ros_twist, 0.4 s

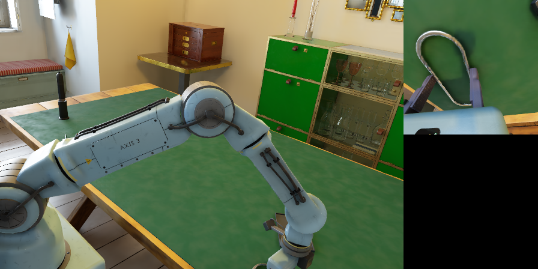R 507 -399 14, 0 1 -100, 100 -9 0, 69. Base. Camera -91 -594 640, 69 59 -42, 68 -73 8

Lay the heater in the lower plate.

twist: {linear: {x: -0.001, y: 0.001, z: 0.049}, angular: {x: 0.00, y: 0.00, z: 0.00}}
gripper: {position: 0.060}
cmd_vel: {linear: {x: 0.000, y: 0.000}, angular: {z: 0.000}}
